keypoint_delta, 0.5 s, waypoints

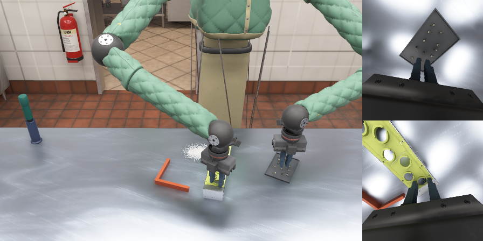R 121 820 829, 1 100 0, 79 -1 -62, 25. L 387 827 930, -1 100 0, 100 1 -4, 10. Base. Camera 877, 0 56 83, 100 0 0

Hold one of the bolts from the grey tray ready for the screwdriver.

R500500500504500495494500503 L482502495491500482509500522 B500500500
